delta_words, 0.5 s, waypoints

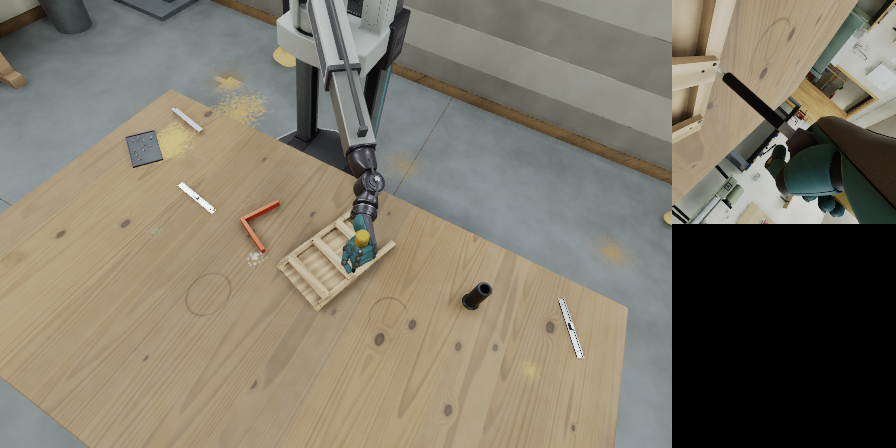R 72 791 383, -73 9 -68, 68 16 -71, 0, tips 36 65 102, 19 31 74, 5 28 74, -9 26 68, -20 27 68. Base. Camera 943, 6 84 54, 100 -7 0

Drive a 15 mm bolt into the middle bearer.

R down 2 away 1 tipaway 0t499503499i501498495m500500500r500501490l503501484 B500500500
